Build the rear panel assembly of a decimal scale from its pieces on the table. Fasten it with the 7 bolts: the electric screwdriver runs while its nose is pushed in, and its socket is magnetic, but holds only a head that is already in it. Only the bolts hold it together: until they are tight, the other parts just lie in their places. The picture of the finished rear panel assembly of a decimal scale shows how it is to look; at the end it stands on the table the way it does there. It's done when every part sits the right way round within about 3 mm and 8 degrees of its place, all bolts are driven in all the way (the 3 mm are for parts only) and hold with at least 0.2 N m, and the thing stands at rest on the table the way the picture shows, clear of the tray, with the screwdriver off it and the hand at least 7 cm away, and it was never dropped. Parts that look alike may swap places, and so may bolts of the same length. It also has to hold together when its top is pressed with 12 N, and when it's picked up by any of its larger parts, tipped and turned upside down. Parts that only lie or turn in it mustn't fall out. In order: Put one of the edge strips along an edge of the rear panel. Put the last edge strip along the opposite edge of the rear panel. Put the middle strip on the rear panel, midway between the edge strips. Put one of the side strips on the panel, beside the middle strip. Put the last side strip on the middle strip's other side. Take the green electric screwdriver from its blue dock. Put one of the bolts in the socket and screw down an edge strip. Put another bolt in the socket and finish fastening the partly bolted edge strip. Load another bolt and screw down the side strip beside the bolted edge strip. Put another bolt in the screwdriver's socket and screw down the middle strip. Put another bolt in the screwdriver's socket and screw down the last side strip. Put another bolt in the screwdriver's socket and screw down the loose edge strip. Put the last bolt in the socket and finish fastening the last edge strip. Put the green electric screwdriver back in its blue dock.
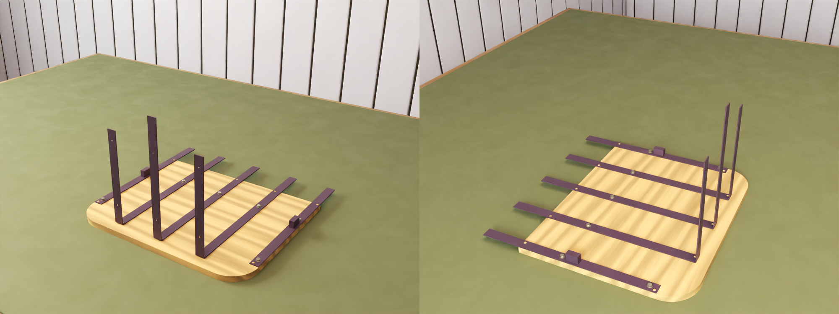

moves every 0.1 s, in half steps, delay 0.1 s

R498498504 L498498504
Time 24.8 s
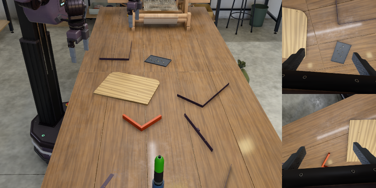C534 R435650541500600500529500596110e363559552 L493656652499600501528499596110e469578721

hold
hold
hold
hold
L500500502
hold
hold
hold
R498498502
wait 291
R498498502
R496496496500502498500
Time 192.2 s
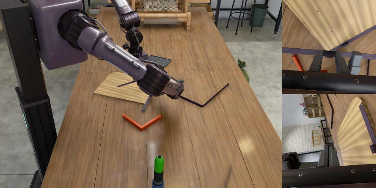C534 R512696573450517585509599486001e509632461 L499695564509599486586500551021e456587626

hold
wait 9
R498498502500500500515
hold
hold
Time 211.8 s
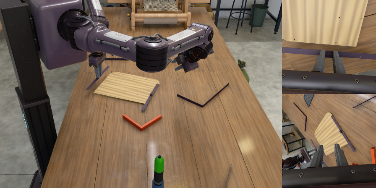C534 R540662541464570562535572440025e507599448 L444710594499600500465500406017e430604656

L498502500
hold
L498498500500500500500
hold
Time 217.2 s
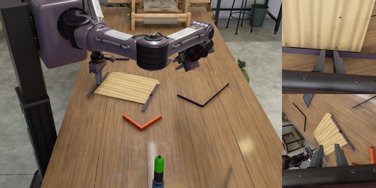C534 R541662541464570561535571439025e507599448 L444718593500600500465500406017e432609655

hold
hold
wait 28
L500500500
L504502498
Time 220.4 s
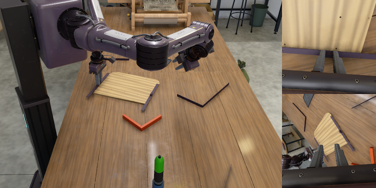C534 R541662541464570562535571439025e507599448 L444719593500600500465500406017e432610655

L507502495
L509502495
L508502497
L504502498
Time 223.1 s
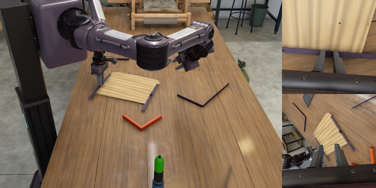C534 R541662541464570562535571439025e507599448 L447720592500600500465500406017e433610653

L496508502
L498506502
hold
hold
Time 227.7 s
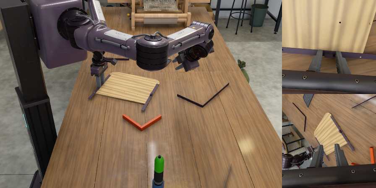C534 R541662540464570562535571439025e507599448 L447721592501600500465501406030e433611653

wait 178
L498494500
L498470500
L501448506500498500505
L510444533500484500500
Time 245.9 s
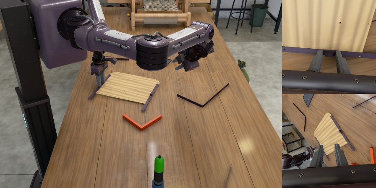C534 R541662541464570562535571439025e507599448 L447717593501600500465501406030e432607654

L519450563500468500504
L528464586500456500500
L535476601500450500500e428470530
L536482605500446502500
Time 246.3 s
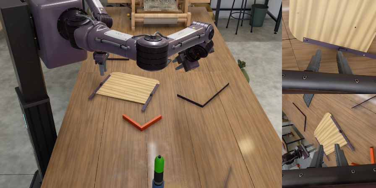C534 R540662541464570562535571439025e507599448 L452707607501600500491501400034e417599662

L538484603500446500504
L538482603500446500500
L538478605500446500506
L538480603500446500500
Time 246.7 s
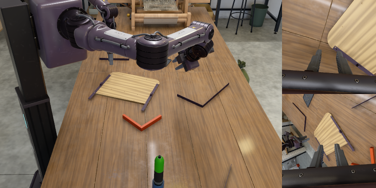C534 R541662541464570562535571439025e507599448 L461703630500600500532500405040e406597665

L536482603500446500500e496492500
L537482601502448500500
L537482601502448500500
L536482603500446500500
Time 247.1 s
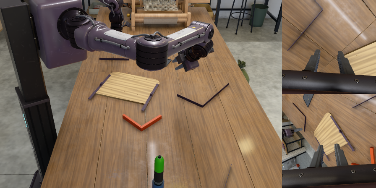C534 R541662541464570561535571439025e507600448 L470699653500600500568500426040e406596665

L536482603500446500500
L535482601502448500500
L535482597502450500500
L532484588502454498500
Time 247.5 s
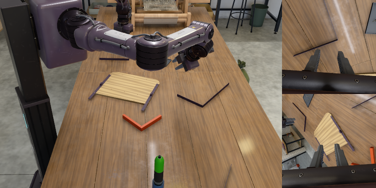C534 R540662541464570561535571439025e507600447 L478695675499600500592501460040e413597663

L527486578502458500500
L522486567502464500500
L518490552502472498500
L510508533500482500500
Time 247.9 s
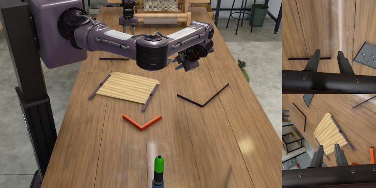C534 R541662541464570561535571439025e507600447 L485693692499600500599501489040e423600660

L502520514500492500500
L500516504
hold
hold
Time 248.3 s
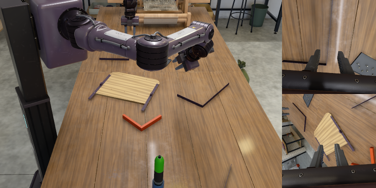C534 R541662541464570561535571439025e507600447 L486696695499600500600501495040e426602658

hold
hold
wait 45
L496502498500500500496
L495520495
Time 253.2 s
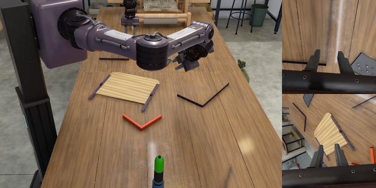C534 R541662541464570561535571439025e507600447 L486696695499600500600501495040e426602658

L495542493500500500490
L497556492
L497562490500500498484
L495562491
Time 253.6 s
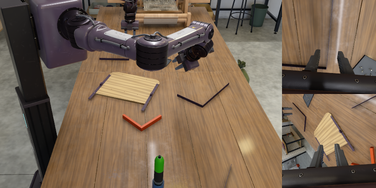C534 R541662541464570561535571439025e507600447 L486706694499600500600501495026e428609657

L495560491
L495552493
L495544495500500500496
L498532498
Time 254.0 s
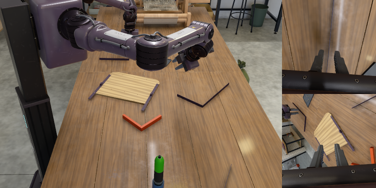C534 R540662541464570561535571439025e507600447 L485719693500600500600500495020e431616654

L498524498
L496512498
hold
hold
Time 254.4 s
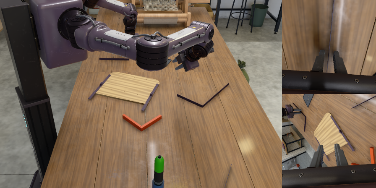C534 R541662541464570561535571439025e507600447 L486723693500600500600500495020e432619652

L496498500502500500480
hold
hold
hold
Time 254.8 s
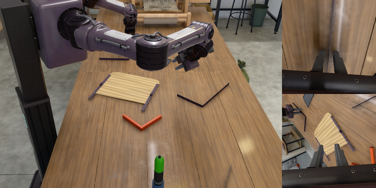C534 R541662541464570561535571439025e507600447 L486723693499600501600501495020e433619652

hold
hold
hold
hold
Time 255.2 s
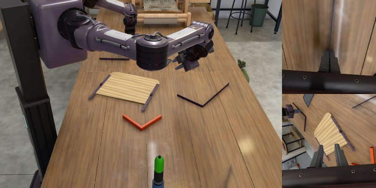C534 R541662541464570561535571439025e507600447 L486723693499600501600501495000e433619652

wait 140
L496492498
L496470498
R498498504500498498500 L495446493498498500500e490462515
R494496517501492492500 L498428486490486499500
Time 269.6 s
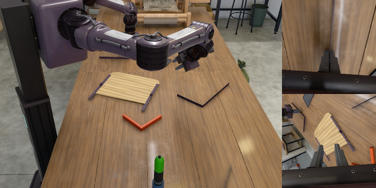C534 R541662541464570561536571440025e507599448 L486717693500600500600500496000e430614655

R490492533502484484500 L499422472482472500500
R487490547503478478500 L503430454474458501500
R485486557503472474500 L507444436467448504500
R482486566504468468500 L511464423463444508500e517496492
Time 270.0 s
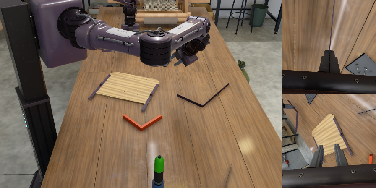C534 R538660551466575557556565448025e511597454 L487703683501598482597503525000e428608657

R484484573504466464500 L514480415462444512500e517496490
R483482577504464464500e529476562 L513490407462444514500e513504491
R483480577504464464500 L513494405462446516500e507512495
R481482576504464464500 L513498403461448520500e509516493
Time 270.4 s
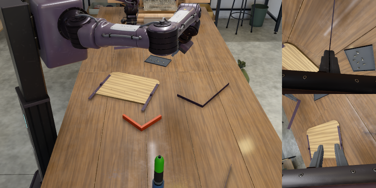C534 R535656568472582551583547470025e517593466 L492700665505590457577524560000e428608657

R481486574502466464500 L513498403461450526500e509522493
R483482575504466464500e514470570 L513492405461452528500e513522489
R484484571504466466500 L511492407460456532500e516528488
R486482565503468470500 L512492411460458532500
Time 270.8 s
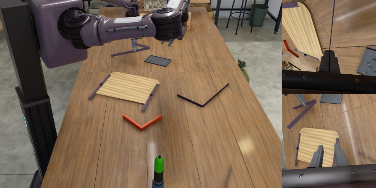C534 R532653585482586547597523495025e520587480 L495699645508575434543557570000e428612656

R485488559503472472500 L510496415462462530500e503538492
R488486555505476474500 L511498425465466528500
R489490547503480478500 L510504435469470527500
R492504535502486486500 L508512447473476523500
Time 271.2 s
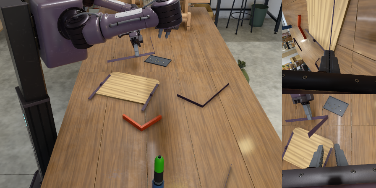C534 R529651597490588546599504515025e520583491 L499699629512558419509580559000e427621655

R493518525501492492500 L505516458477482522500
R496524516 L504516466482486518500
R497518510 L503510474486490513500
R498510502502500500500 L498504484
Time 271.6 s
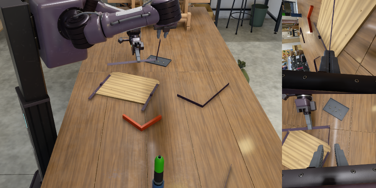C534 R528655602491589545598501518025e521584496 L500703622515547413491588546000e430628650

hold
L496496498500500500500
hold
hold
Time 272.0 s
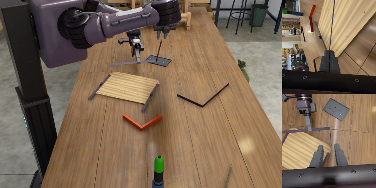C534 R528656602491588546598500518025e521585496 L500703621515547413491588546000e431628650

L496498496
hold
hold
hold
hold
R498498498
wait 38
R500504502
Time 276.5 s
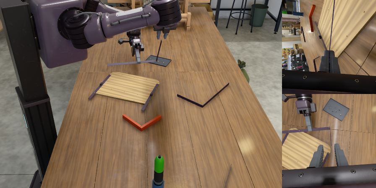C534 R528656602491588546598500518025e521585496 L500703621515547413491588546000e431628650

R503518512
R502532518500500500496
R499536522
R498534520500500500493
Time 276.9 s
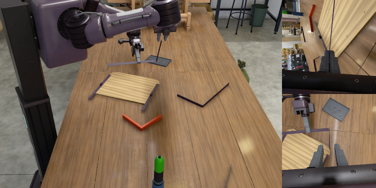C534 R529662606491588546598501518025e521588500 L500703621515547413491588546000e431628650

R494530515
R495528511
R497522510
R497514506
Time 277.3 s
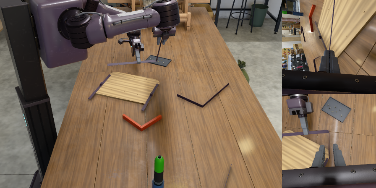C534 R528668609491588546598501518018e521591504 L500703621515547413491588546000e431628650

R498506502
R498500498500502500503
hold
R498498496500500500482
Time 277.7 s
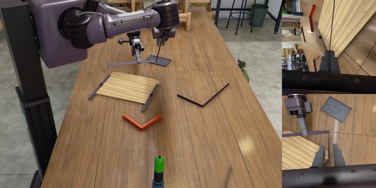C534 R528669610491589546598501518018e521591505 L500703621515547413491588546000e431628650

hold
R498498498
hold
hold
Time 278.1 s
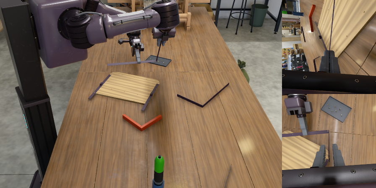C534 R528669610491589546598501518001e521591505 L500703621515547413491588546000e431628650

hold
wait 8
L496498496500500500516
hold
hold
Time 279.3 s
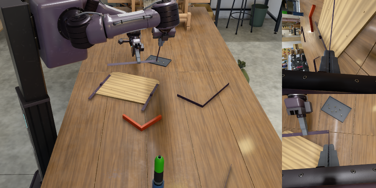C534 R528669610491589545598501518001e521591505 L500703621515547413491588546002e431628650

hold
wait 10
L496496498500500500505
L495490507
L494484519e505482505
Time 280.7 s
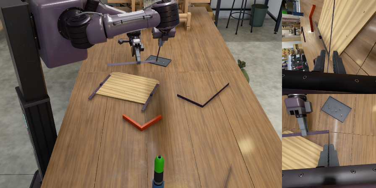C534 R528669610491589545598501518001e521591505 L500703622514547413491588546016e431627650

Re499496506 L491478529
L488476537500500500507
L492476537
L491480529
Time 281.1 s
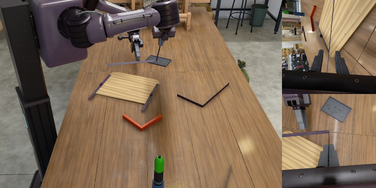C534 R528669610491589546598501518001e521590505 L499699630515547413491588546025e433621651

L494486515
L496494504
hold
hold
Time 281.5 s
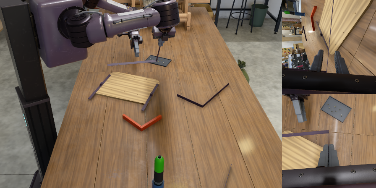C534 R528669610491589545598501518001e521590505 L498697634515547413491588546025e433620651

hold
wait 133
R496498498500498500500 L496496498
R484498498496486496500 L497482506504500496500
R470498499491474491500 L498468518511498491500e471482525
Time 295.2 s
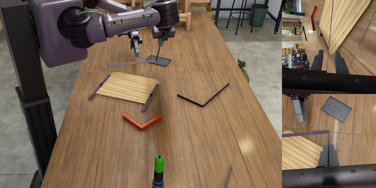C534 R527669610490589544597500522001e521590506 L498695634515548413491588547025e432619652

R453496503485462488500 L497456530516498488500
R443496503482452486500 L494446538518498488500
R437496503480446484500 L495438542520500486500
R436498499478444481500 L497436544522500484500
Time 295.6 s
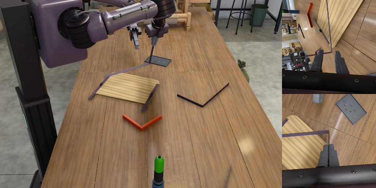C534 R516669611488595527583495555001e516583518 L498684643521557421499581558025e421612660

R440498499480444482500 L499438542522498484500
R444498500480448484500 L499440540520498486500
R448496498482452484500 L500446536518500488500e477464509
R456496499484458486500e449476559 L501452530518500488500
